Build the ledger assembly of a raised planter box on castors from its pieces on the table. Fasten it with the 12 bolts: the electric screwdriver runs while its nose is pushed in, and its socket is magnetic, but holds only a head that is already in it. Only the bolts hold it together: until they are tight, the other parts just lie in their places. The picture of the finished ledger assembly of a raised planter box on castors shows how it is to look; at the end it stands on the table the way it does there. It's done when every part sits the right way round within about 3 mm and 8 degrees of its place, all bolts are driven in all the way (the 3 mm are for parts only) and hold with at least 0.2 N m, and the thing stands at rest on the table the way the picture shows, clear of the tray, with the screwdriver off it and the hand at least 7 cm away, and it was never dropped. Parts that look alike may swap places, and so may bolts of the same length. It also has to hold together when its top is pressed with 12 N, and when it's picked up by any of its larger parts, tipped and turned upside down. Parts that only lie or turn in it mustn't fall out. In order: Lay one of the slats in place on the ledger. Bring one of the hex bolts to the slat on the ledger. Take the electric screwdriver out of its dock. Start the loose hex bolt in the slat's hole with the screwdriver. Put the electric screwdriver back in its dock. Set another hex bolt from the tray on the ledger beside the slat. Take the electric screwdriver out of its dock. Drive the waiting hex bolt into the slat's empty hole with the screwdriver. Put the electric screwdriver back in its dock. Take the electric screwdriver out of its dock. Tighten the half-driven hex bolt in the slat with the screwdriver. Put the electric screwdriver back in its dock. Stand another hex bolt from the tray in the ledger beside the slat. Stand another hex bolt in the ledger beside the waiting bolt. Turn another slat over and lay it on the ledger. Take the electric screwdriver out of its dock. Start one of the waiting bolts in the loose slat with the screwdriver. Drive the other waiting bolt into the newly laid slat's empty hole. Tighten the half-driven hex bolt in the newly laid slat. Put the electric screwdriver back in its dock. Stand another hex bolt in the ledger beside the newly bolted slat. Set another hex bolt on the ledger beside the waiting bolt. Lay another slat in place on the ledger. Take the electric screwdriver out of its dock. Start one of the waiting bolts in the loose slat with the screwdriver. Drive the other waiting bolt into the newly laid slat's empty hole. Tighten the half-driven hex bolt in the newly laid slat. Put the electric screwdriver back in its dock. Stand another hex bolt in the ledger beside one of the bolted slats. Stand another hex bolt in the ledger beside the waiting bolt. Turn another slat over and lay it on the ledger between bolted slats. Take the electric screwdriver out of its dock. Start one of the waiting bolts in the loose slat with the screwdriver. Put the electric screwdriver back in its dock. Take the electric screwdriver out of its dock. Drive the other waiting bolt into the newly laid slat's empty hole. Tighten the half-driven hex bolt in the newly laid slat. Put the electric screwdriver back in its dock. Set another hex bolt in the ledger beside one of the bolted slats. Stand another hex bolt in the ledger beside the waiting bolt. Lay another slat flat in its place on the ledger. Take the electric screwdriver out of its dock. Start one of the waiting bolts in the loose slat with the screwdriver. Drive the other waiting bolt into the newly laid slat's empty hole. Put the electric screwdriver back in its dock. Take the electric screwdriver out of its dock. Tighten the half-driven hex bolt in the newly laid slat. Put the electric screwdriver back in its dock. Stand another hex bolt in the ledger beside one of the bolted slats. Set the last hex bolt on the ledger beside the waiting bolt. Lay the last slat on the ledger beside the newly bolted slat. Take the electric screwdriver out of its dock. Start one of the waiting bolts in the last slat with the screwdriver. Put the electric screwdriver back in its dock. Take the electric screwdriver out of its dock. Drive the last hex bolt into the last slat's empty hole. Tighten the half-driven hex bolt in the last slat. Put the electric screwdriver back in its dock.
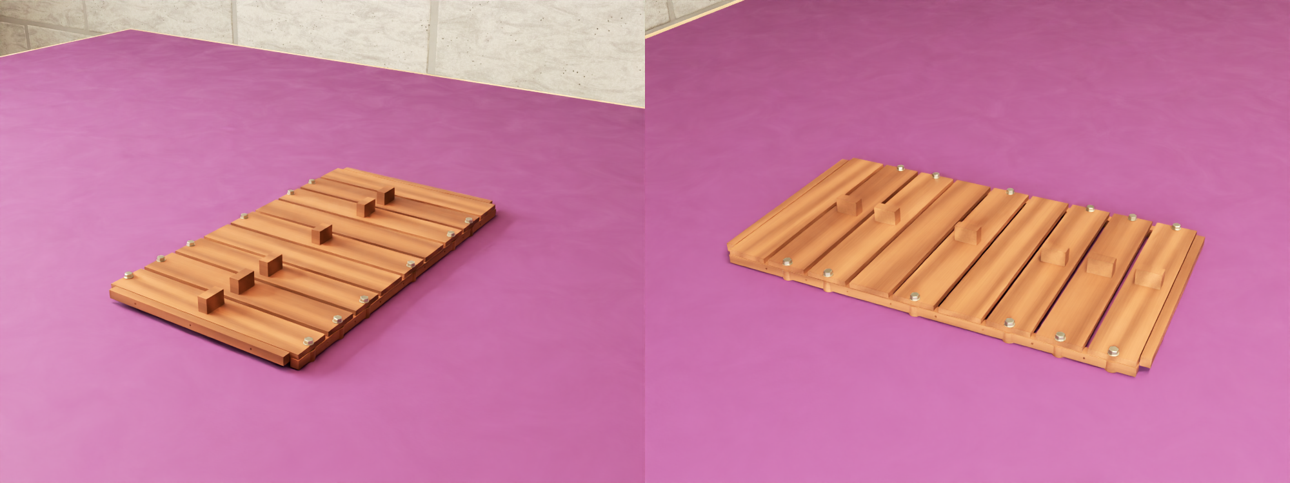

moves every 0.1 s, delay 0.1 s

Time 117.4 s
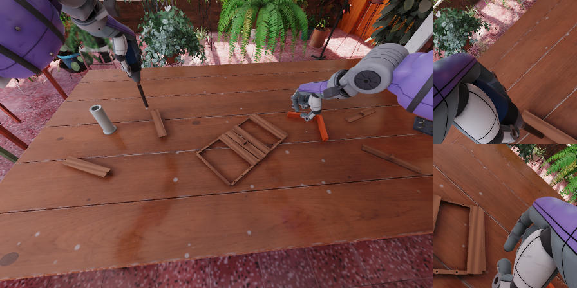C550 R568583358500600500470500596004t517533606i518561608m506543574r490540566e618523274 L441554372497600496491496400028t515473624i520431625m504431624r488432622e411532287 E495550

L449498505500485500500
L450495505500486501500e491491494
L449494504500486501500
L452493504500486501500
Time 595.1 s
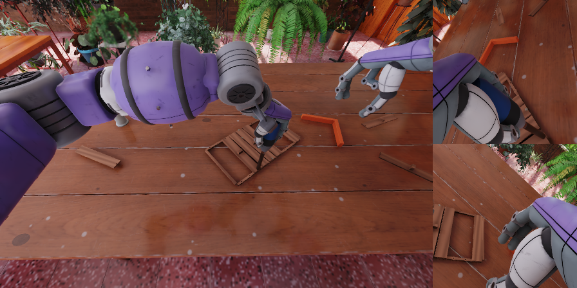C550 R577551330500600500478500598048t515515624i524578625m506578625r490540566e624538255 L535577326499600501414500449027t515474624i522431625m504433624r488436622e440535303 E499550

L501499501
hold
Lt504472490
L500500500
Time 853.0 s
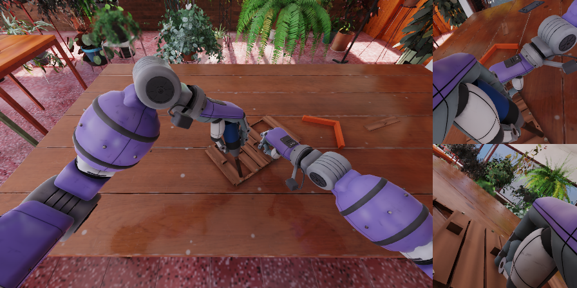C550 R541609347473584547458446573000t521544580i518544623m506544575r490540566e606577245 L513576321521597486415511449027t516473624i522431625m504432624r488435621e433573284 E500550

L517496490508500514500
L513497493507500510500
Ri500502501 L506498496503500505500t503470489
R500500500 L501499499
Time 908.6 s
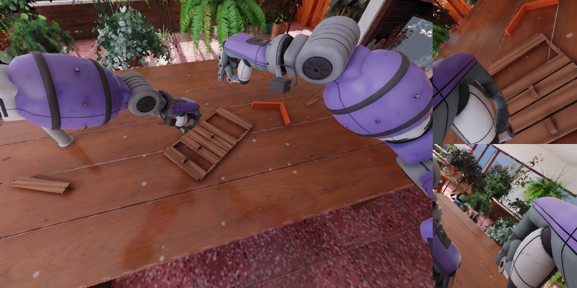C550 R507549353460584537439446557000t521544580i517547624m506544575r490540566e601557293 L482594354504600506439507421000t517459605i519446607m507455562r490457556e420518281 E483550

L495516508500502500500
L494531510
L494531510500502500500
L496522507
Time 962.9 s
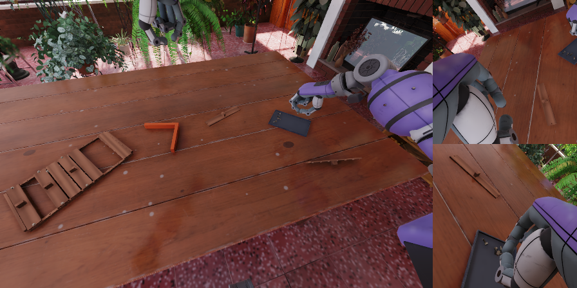C550 R577595375494600506424491565000t518541605i519553607m507545563r490543556e608555286 L476534361503600505438506422005t518467606i518439608m506457574r490459566e422496277 E483550

B500507500
B500510500
B500513500
B500515500
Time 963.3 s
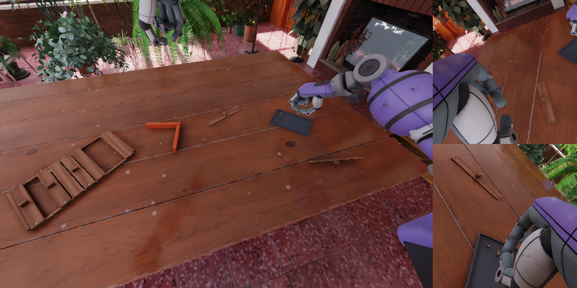C550 R577595375494600506424491565000t518541605i519553607m507545563r490543556e608555286 L476534361503600505438505422005t518467606i518439608m506457574r490459566e422496277 E483550

B501518500
B501521500
Rt500503499 B500524500
B500526500
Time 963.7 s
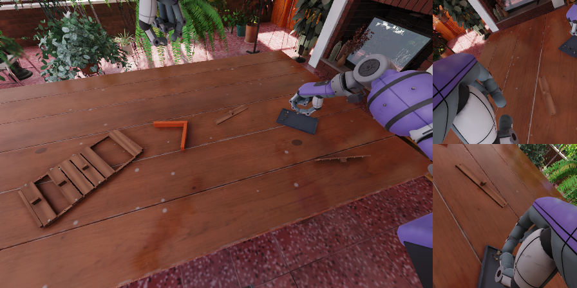C550 R577595375494600506424491565000t518541605i519553607m507545563r490543556e608555286 L476534361503600505438505422005t518467606i518439608m506457574r490459566e422496277 E483550

B500528500
Ri501496498 B501530500
B501532500
B501535500
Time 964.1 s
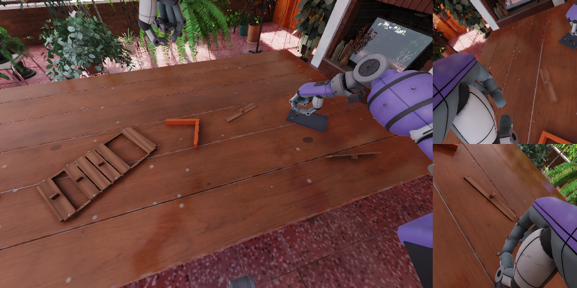C550 R577595375494600506424491565000t517541606i519554607m507545563r490543556e608555286 L476534361503600505438506422005t518467606i518439608m506457574r490459566e422496277 E483550

B500535500
B500536500
B500537500
B501539500
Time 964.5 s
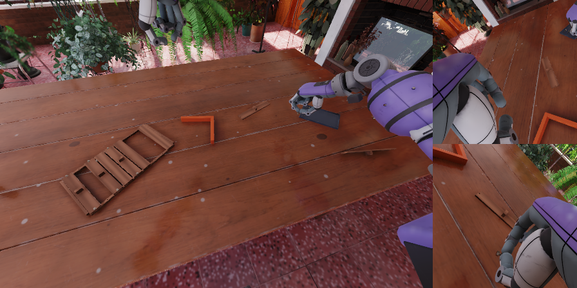C550 R577595375494600506424491565000t517541606i519553608m506545563r490543556e608555286 L476534361503600505438506422005t518467606i518439608m506457574r490459566e422496277 E483550

B501540500
B501540500
B500540500
R501500500 B500541500
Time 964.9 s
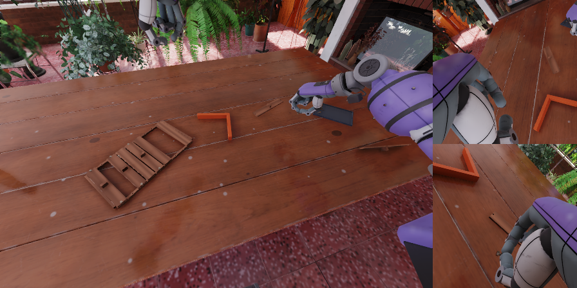C550 R577595375494600506424491565000t517541606i519553608m506545563r490543556e609555286 L476534361503600505438506422005t518467606i518439608m506457574r490459566e422496277 E483550

Rt500504498 B501540500
B501540500
B501539500
B500537500
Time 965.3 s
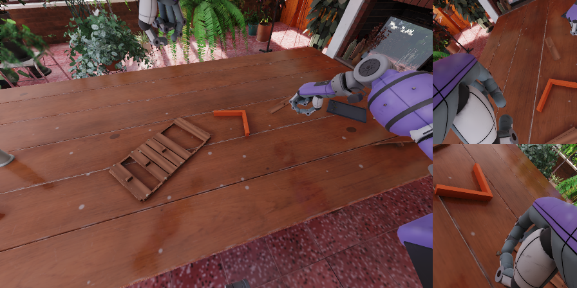C550 R577595375494600506424491565000t517541606i519553608m506545563r490543556e606555285 L476534361503600505438506422005t518467606i518439608m506457574r490459566e420496277 E483550

B500536500
B500535500
B501534500
B501532500
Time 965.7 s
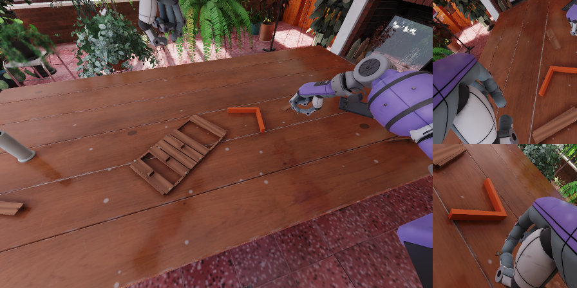C550 R577595375494600506424491565000t517541606i519553608m506545563r490543556e606555285 L476534361503600505438506422005t518467606i518439608m506457574r490459566e420496277 E483550

B501530500
B500527500
B500525500
B500523500
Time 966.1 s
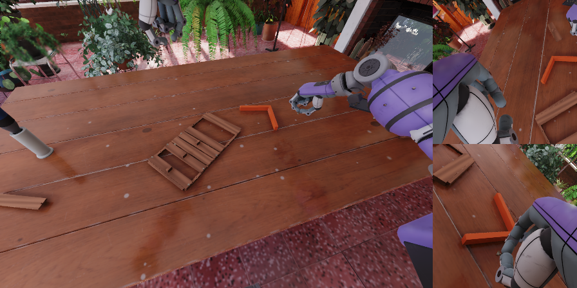C550 R577595375494600506424491565000t517541606i519553608m506545563r490543556e607555285 L476534361503600505438506422005t518467606i518439608m506457574r490459566e421496277 E483550

B501520500
B501517500
B500514500
B500512500
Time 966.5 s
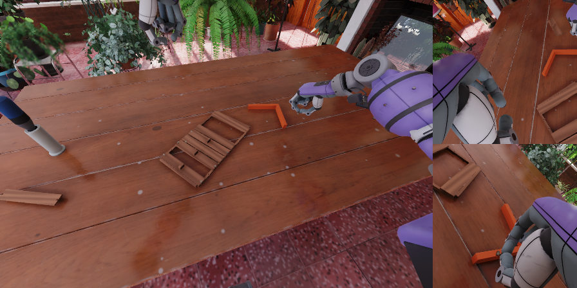C550 R577595375494600506424491565000t517541606i519553608m506545563r490543556e609555286 L476534361503600505438506422005t518467606i518439608m506457574r490459566e422496277 E483550

B500509500
B500506500
hold
hold
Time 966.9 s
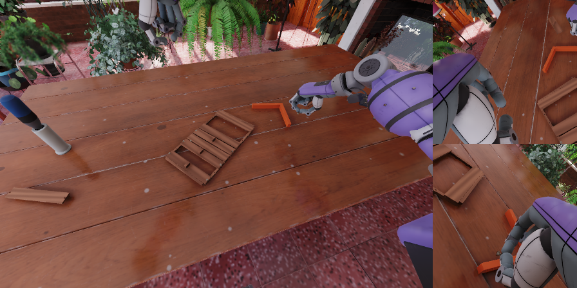C550 R577595375494600506424491565000t517541606i519553608m506545563r490543556e609555286 L476534361503600505438506422005t518467606i518439608m506457574r490459566e422496277 E483550

hold
hold
hold
hold
hold
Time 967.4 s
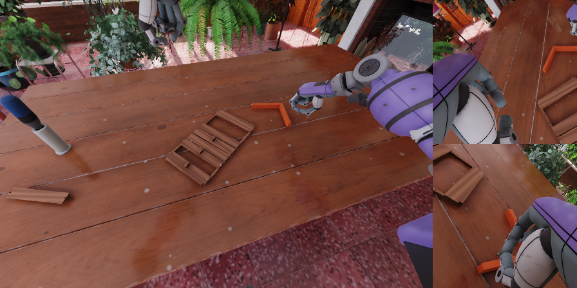C550 R577595375494600506424491565000t517541606i519553608m506545563r490543556e608555286 L476534361503600505438506422005t518467606i518439608m506457574r490459566e422496277 E483550

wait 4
Rt501504498
L500498500
L498491499
L492486497500499500500
L478493491500495500500
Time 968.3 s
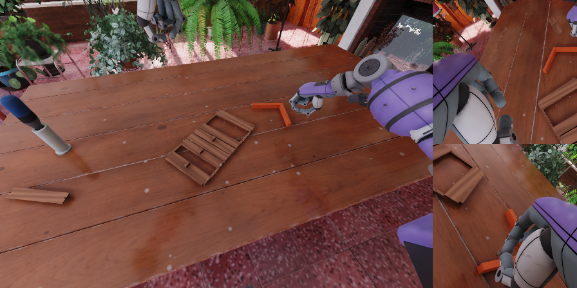C550 R577595375494600506424491565000t517541606i519553608m506545563r490543556e608555286 L476532361503600505438506422005t518467606i518439608m506457574r490459566e422496277 E483550

L465504485499492500500
L456510481499490500500e466498473
L454510480499490500500
L455509480499490500500
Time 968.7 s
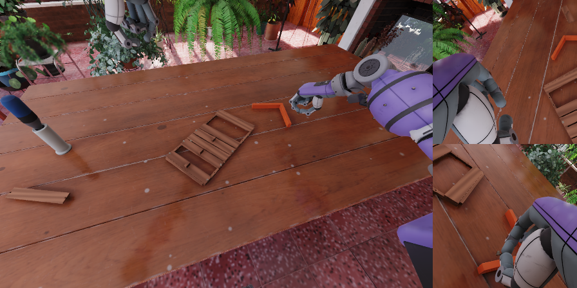C550 R577595375494600506424491565000t517541606i519553608m506545563r490543556e608555286 L463532355503600504446505416005t518467606i518439608m506457574r490459566e412495269 E483550

L455510481499490500500e473503472
L456509481499491501500
L455509480499491501500
L456509481499490500500
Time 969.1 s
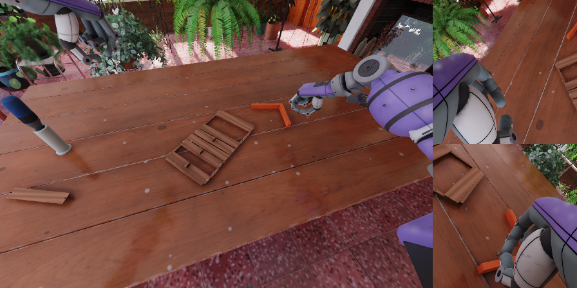C550 R577595375494600506424491565000t518541606i519553608m506545563r490543556e608555286 L443537346502600504459505409005t518467606i518439608m506457574r490459566e399496256 E483550

L456509481499490500500e483505472
L456509480498490501500
L456508479498490501500
L455509480499490500500
